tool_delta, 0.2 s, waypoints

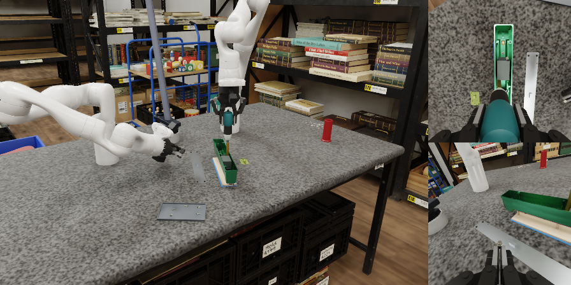R -128 532 1253, 49 43 76, 76 21 -61, 2. L 55 405 1253, 0 100 0, -99 0 -14, 37. Camera 628, 0 37 93, 100 -1 0

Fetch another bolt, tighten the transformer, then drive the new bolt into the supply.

R500500500500501501498 L500500506500500500490
